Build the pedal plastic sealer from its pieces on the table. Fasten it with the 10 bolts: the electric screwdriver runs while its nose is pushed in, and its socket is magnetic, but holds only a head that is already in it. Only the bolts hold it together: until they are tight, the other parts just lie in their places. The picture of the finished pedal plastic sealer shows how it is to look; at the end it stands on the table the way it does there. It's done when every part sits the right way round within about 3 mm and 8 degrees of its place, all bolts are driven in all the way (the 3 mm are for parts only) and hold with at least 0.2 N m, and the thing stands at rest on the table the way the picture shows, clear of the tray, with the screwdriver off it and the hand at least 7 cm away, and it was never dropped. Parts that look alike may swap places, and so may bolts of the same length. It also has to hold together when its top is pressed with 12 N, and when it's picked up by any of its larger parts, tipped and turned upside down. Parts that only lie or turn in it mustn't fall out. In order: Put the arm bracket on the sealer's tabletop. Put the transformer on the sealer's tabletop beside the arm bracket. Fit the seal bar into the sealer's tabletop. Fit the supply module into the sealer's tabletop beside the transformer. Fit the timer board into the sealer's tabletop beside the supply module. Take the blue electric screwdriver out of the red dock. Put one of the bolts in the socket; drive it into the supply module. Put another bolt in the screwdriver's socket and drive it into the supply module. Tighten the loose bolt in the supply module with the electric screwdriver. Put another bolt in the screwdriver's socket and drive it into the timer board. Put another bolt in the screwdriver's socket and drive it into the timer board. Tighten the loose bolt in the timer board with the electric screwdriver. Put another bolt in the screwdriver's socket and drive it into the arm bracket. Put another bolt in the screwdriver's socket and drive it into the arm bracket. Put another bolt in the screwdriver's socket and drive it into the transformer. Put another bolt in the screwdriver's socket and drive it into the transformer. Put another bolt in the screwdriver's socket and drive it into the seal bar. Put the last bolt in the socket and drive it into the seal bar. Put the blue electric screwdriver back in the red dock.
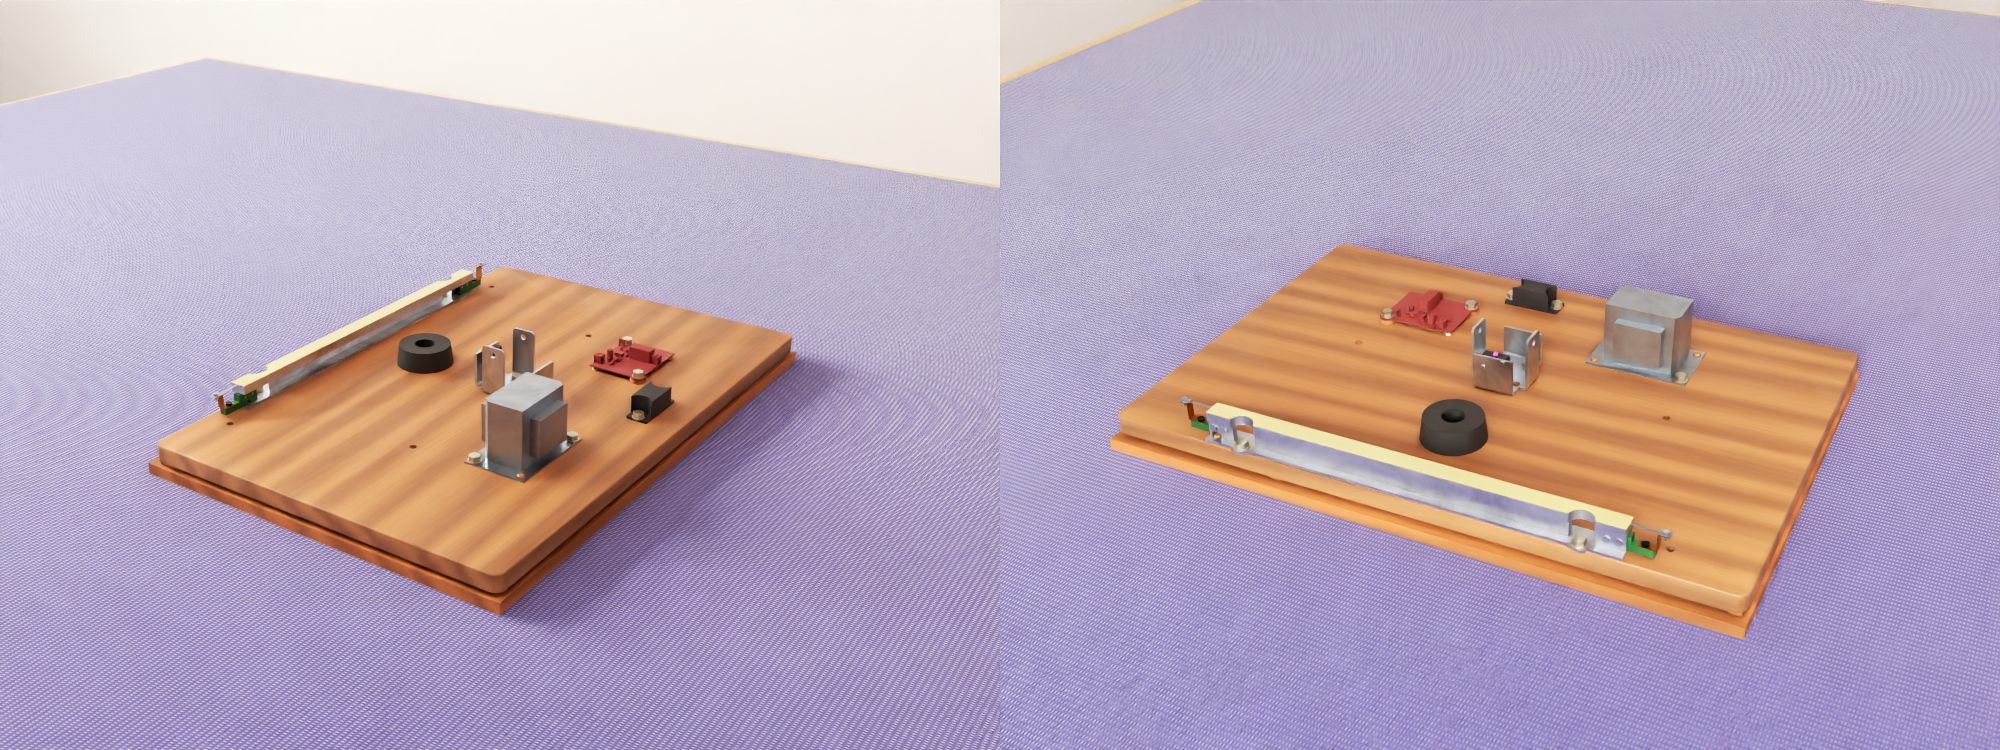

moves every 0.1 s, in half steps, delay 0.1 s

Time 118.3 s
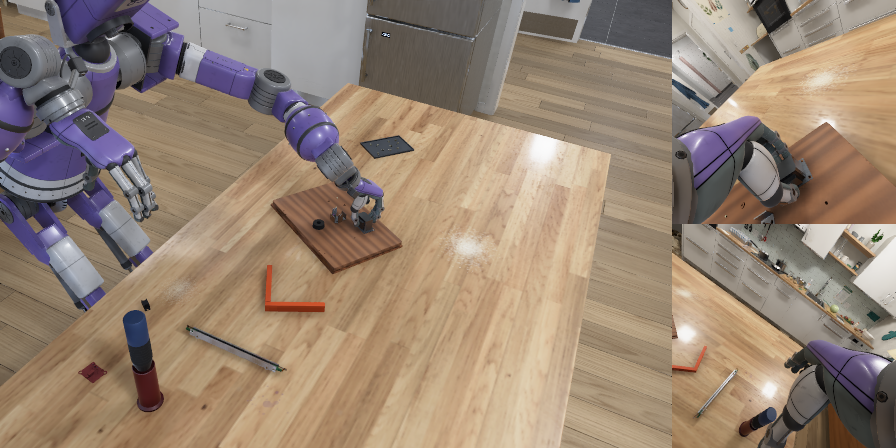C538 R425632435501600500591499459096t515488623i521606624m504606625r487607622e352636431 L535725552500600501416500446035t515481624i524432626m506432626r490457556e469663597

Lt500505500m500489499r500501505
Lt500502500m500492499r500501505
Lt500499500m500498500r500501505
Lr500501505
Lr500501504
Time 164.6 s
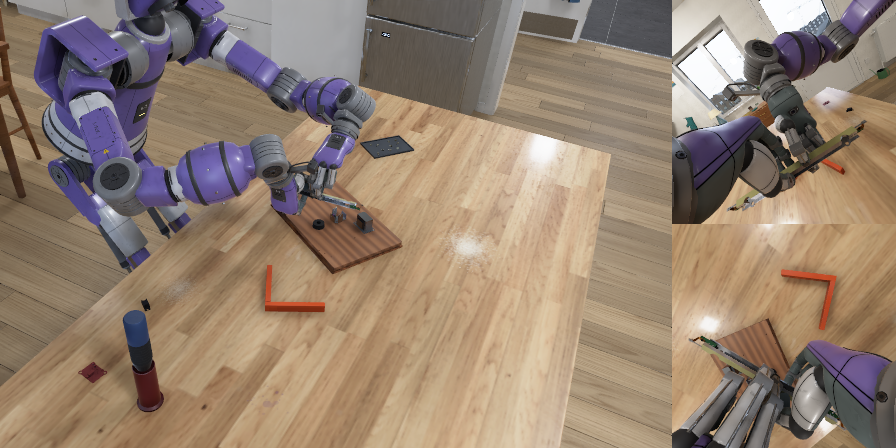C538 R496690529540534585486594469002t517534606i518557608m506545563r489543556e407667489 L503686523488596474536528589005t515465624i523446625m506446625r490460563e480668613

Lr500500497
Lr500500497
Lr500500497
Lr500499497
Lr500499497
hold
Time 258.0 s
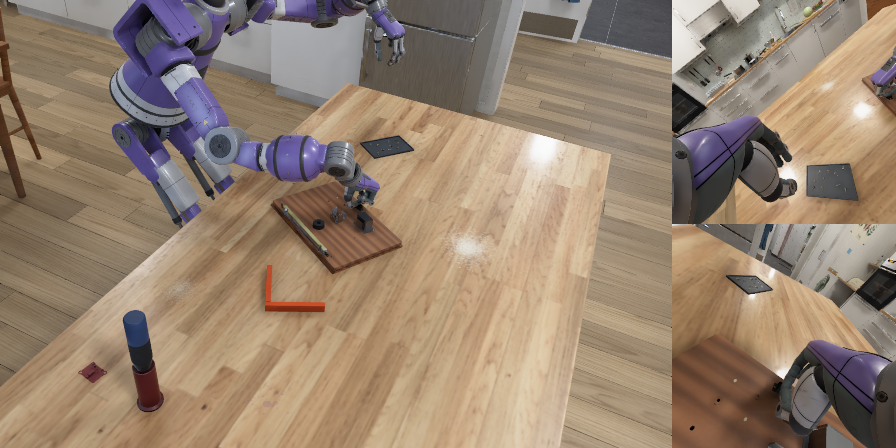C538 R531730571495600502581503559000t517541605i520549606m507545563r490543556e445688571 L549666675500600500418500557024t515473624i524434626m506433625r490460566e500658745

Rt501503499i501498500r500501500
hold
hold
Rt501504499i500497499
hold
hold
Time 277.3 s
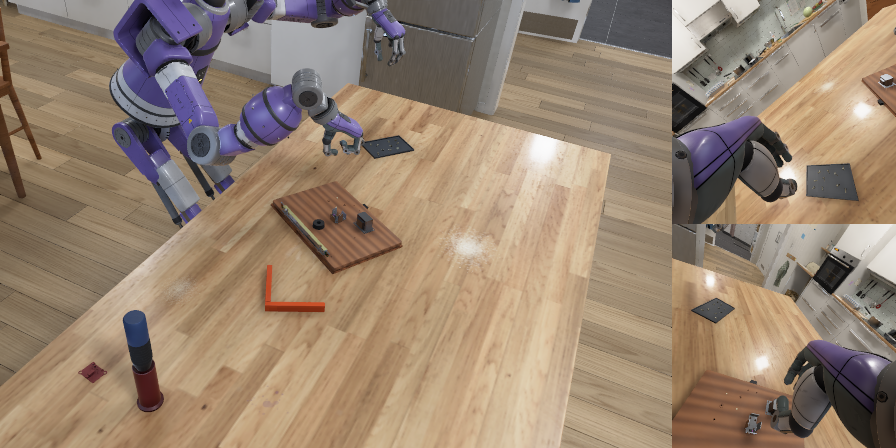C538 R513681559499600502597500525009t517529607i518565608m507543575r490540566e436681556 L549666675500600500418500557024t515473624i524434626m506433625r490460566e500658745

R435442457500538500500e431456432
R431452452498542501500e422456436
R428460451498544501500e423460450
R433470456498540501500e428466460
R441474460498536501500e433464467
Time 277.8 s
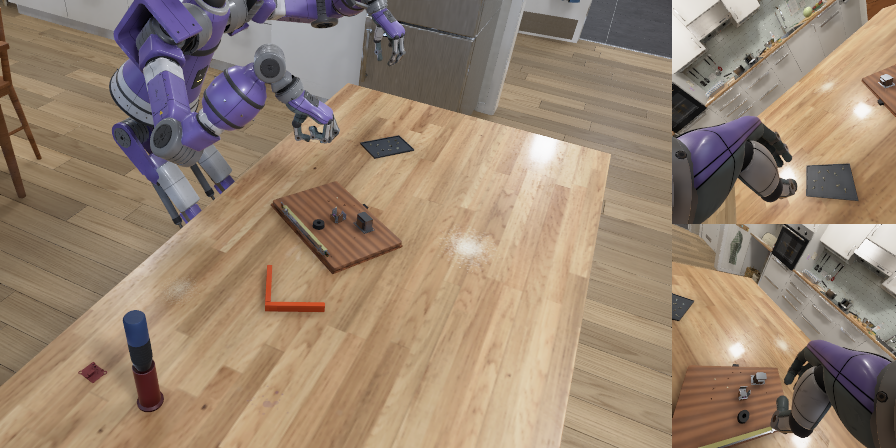C538 R496669548500600500599500489009t517529607i518565608m507543575r490540566e417670541 L549666675500600500418500557024t515473624i524434626m506433625r490460566e500658745

R459484472500526500500e450470476
R472488481500518500500
R486496489e480486492
hold
hold
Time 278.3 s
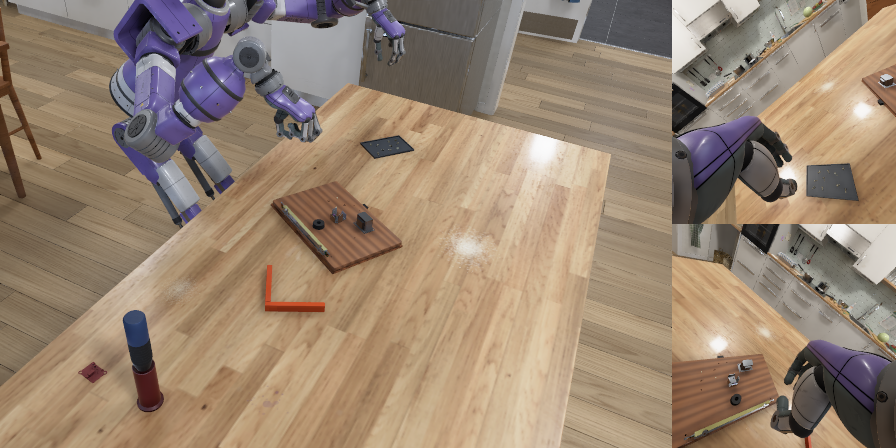C538 R489667543500600500597500475009t517529607i518565608m507543575r490540566e409665538 L549666675500600500418500557024t515473624i524434626m506433625r490460566e500658745

hold
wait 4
B500496500
B500489500
B500480500
B501474501
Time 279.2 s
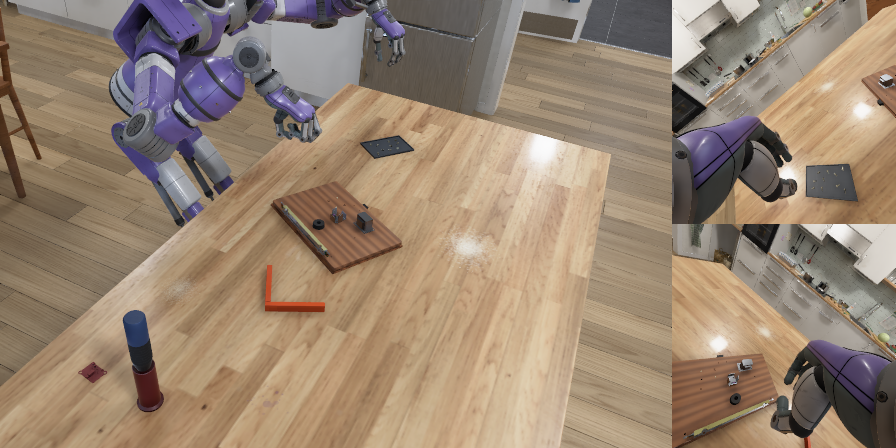C538 R488667541500600500597500475009t517529607i518565608m507543575r490540566e407665534 L548666673500600500418500557024t515473624i524434626m506433625r490460566e499658741

B501469501
R500500500 B501467501
B500466500
B500467501
B500470501
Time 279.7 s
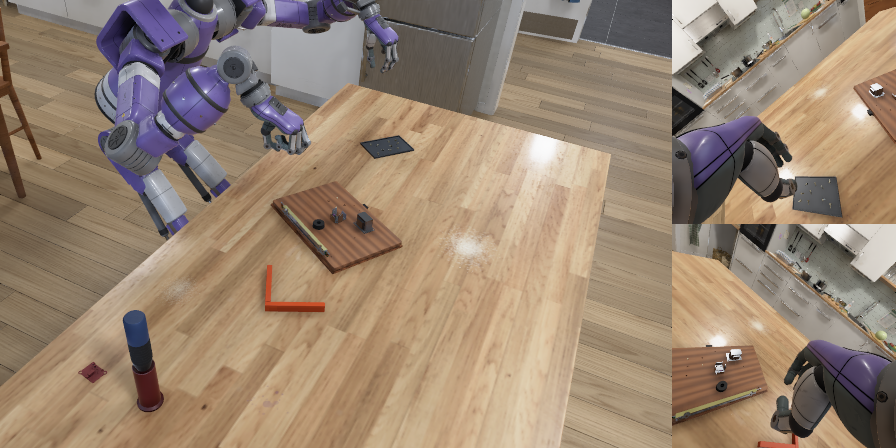C538 R481667526500600500597500475009t517529607i518565608m507543575r490540566e401665519 L541666657500600500418500557024t515473624i524434626m506433625r490460566e492658726

B501475501
B501481500
B500488500
hold
hold
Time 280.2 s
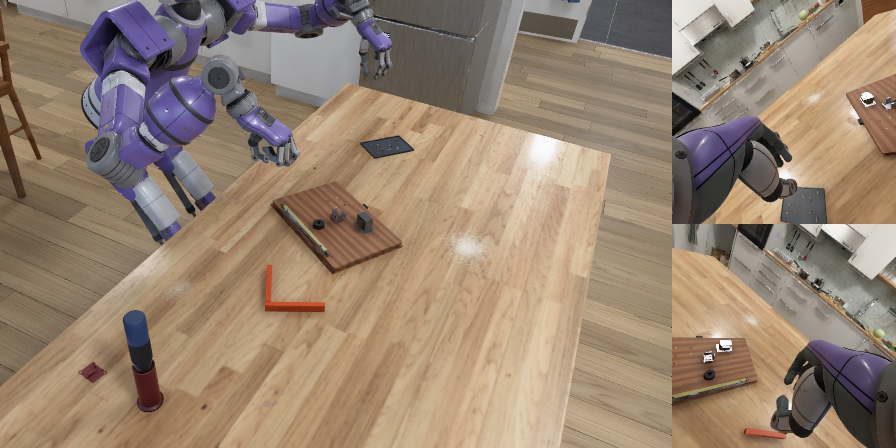C538 R477667516500600500597500475009t517529607i518565608m507543575r490540566e397665511 L537666648500600501418500557024t515473624i524434626m506433625r490460566e488658718

hold
hold
hold
hold
hold
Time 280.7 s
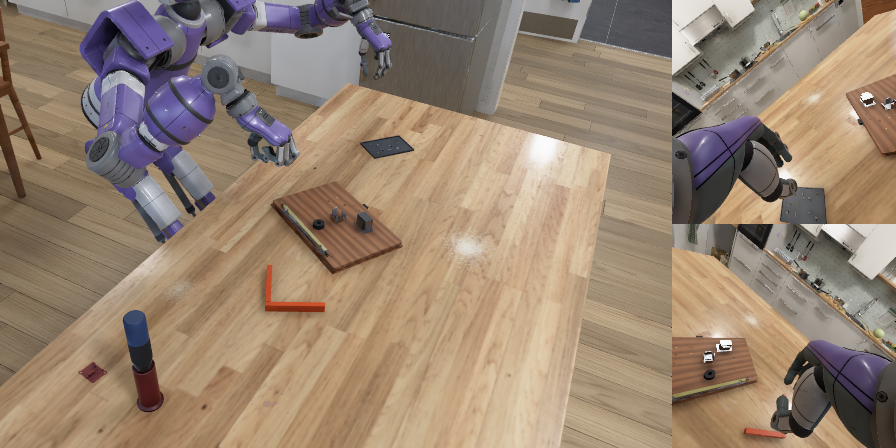C538 R477667517500600500597500475009t517529607i518565608m507543575r490540566e397665511 L537666648500600500418500557024t515473624i524434626m506433625r490460566e488658718

hold
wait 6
Lt500501500i500497500m500501499
Lt500510502i499487502m499511492
Lt500524502i497473502m499521475
Lt500531500i494470499m499521461
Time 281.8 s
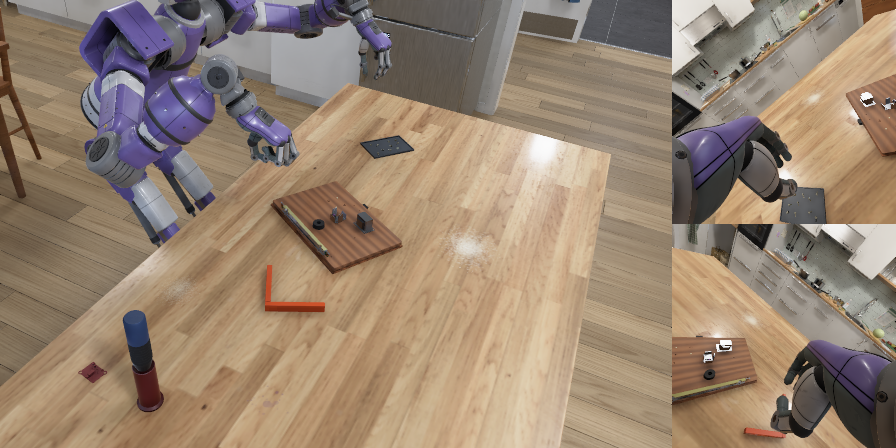C538 R477667517500600500597500475009t517529607i518565608m507543575r490540566e397665511 L537666648500600500418500557030t515478626i523425627m506440620r490460566e488658718

Lt500529497i495475496m501511465
Li494487496m501503477
Lm501501490
Lt500503499m500500495
Lm500499497
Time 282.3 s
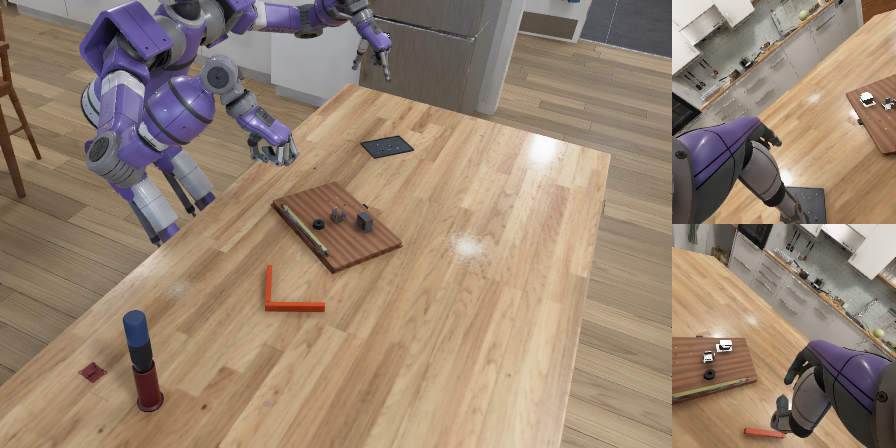C538 R477667517500600500597500475009t517529607i518565608m507543575r490540566e397665511 L537666648500600500418500557070t515511623i515395624m506457577r490460566e488658718

hold
hold
Lm500500499
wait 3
L501502497t500491501i500504501
L501510488496502502500t500486502i500510502
L503520476496504505500t500485501i500511501
L508534462492508506500t500488500i500513500
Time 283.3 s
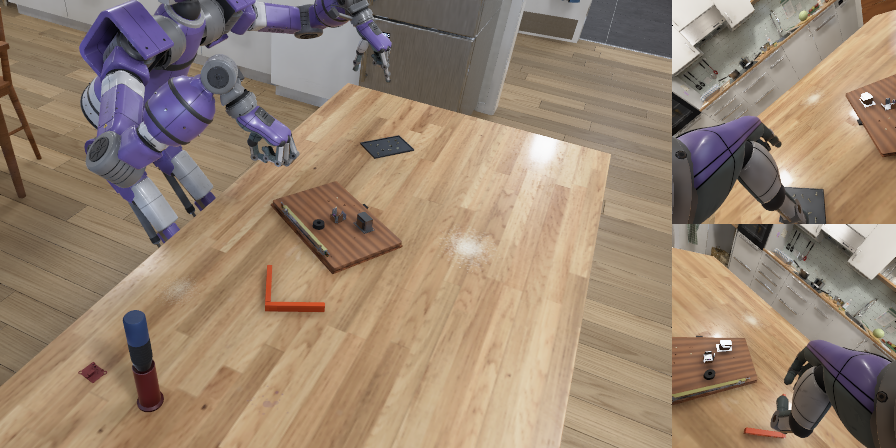C538 R477667517500600500597500475009t517529607i518565608m507543575r490540566e397665511 L537667647499600499418500557057t515502625i515402625m506456574r490460566e488659717

L509546448488510511500t500490500i500511500
L510558436484512513500t500488500i500512500
L512562427484512513500t500487500i500512500
L514568421482514514500t500489500i500512500
L513568419482514514500t500491500i500511500
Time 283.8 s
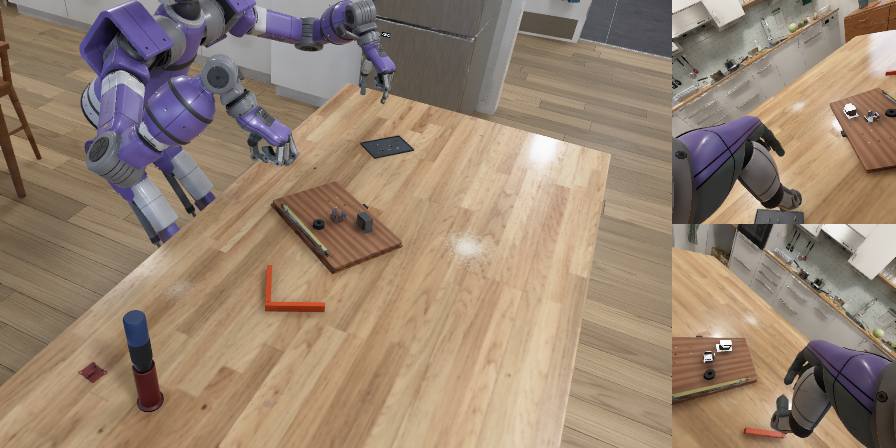C538 R477667517500600500597500475009t517529607i518565608m507543575r490540566e397665511 L539681631488599488424499565029t515483625i515421625m506456574r490460566e491669707

L514568421482512514500t500500499i500503500
L514568421482512514500t501495499i501508499m500500498r500500498
L514568418483514515500t501489497i501513497m500500497r500500497
L514568418484514517500t501487498i501513497m500500497r500500497
L514566418486514516500t501490498i501509498m500500497r500500497
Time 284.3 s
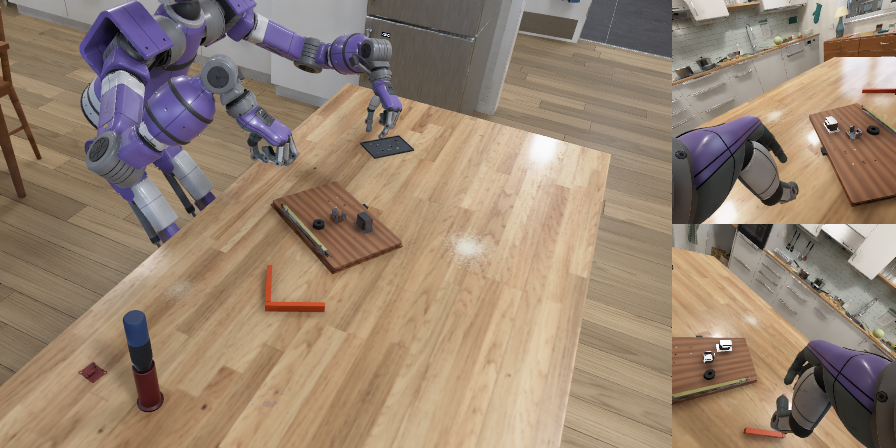C538 R477667517500600500597500475009t517529607i518565608m507543575r490540566e397665511 L542698610472593476433499574010t516472623i516437624m506456572r490460564e493679689

L514566421485512514500t499506502i499492502m500500503r500500502
L513570419486512516500m500500502r500500504
L514566426486512516500m500500502
L512558431487512514500m500500502
L509546444489508510500
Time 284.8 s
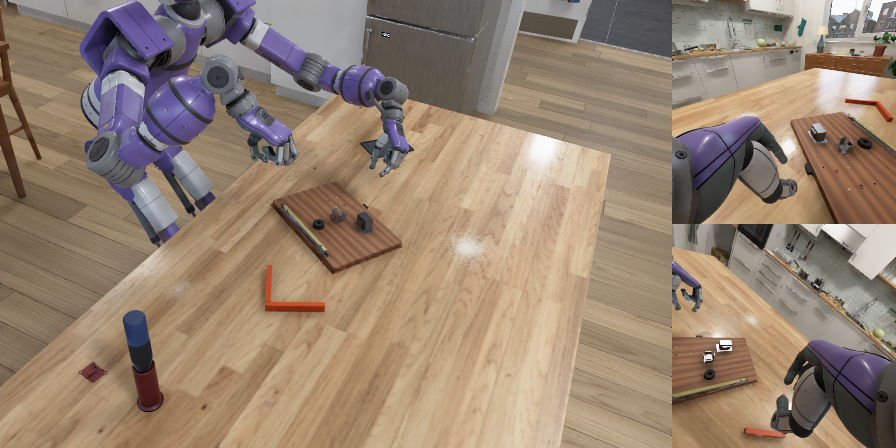C538 R477667517500600500597500475009t517529607i518565608m507543575r490540566e398665511 L545715589454584469443499582016t515475624i515431625m506457573r490460566e495680665

L506532463494504505500
L502520479497502504500
L502508490
hold
hold
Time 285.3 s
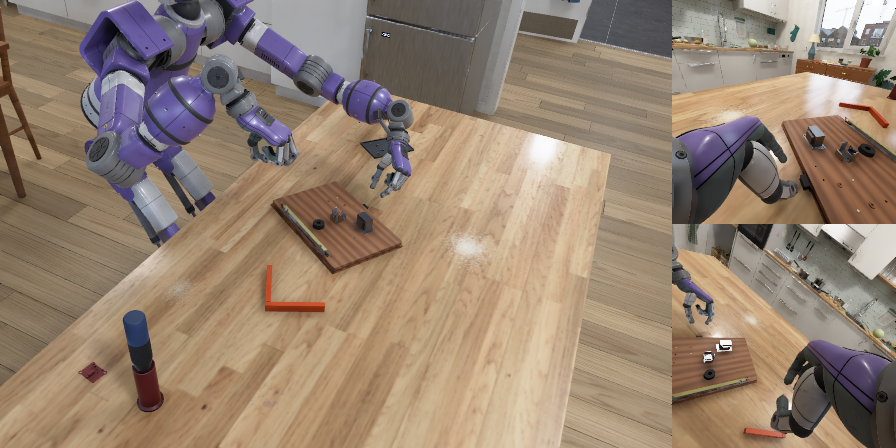C538 R477667517500600500597500475009t517529607i518565608m507543575r490540566e397665511 L545721582449580468446500584017t515475624i515431625m506457574r490460566e495676656

hold
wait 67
L498502501
L494508496500502500500
L489516492
L484524486
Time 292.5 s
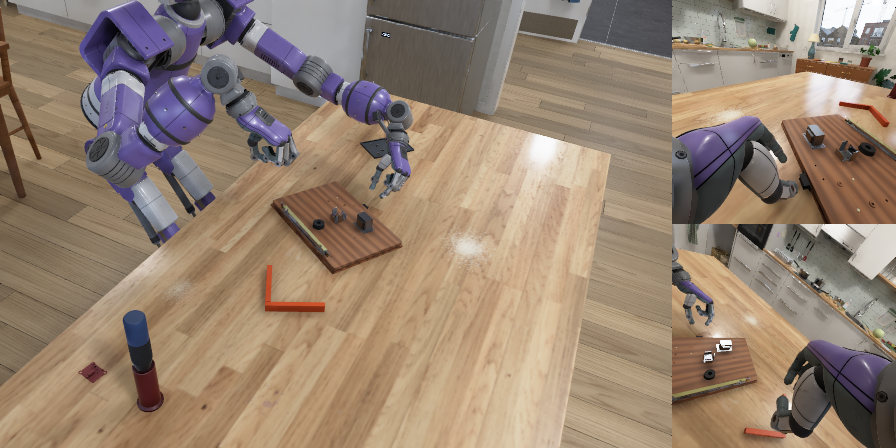C538 R477667517500600500597500475009t517529607i518565608m507543575r490540566e397665511 L544723581449580468446500584017t515475624i515431625m506457574r490460566e495677655

L477532482500502500500
L473532482
L475532486
L483526489
L489520492
